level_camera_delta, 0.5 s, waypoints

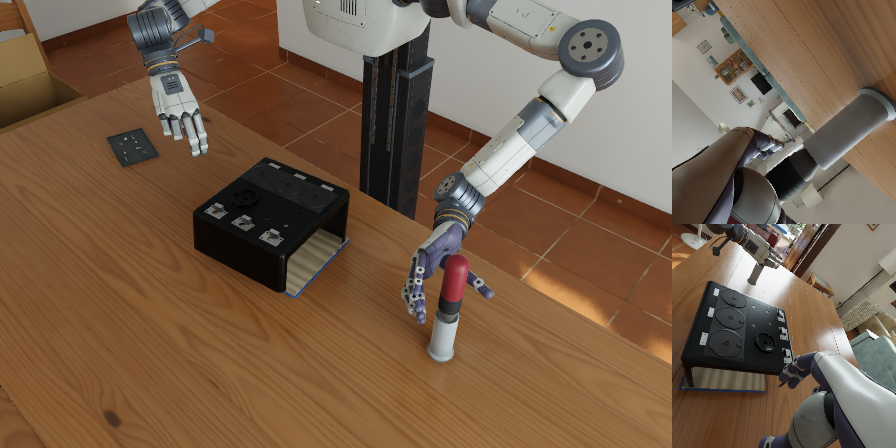R -291 646 985, 2 100 0, 45 -1 -89, 67, tips 15 6 125, 24 88 125, 6 88 125, -10 40 66, -21 39 60. L 187 706 603, 30 9 -95, 95 -15 29, 96, tips 15 12 123, 21 -104 125, 4 -106 125, -12 -107 122, -28 -103 103. Base. Camera 1611, 0 66 75, 100 0 0

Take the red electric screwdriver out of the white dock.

R500500500500500500501t500500500i500500500m500500500r500500499l500500500 L514504455500500500500t500499500i501499499m500500500r500500500l500499499 B500500500
